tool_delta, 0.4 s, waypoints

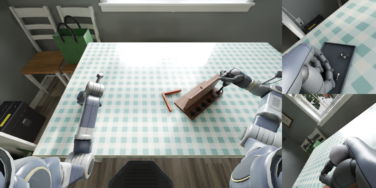R 412 428 446, -100 5 3, 3 -2 100, 0, tips 16 22 124, 21 27 114, 6 42 76, -10 38 75, -22 37 73. L -307 599 398, 2 98 18, 98 2 -22, 0, tips 17 -39 106, 19 -52 108, 6 -44 74, -10 -40 65, -21 -39 59. Base. Head 0 53. Camera 597, 0 80 60, 100 0 0

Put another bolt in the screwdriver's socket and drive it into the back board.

R503498500505500499500t507525493i504483485m500500497r500502492l501503486 L501501497500500500500t501498499i500502499m500500495r500500496l501500497 B500500500
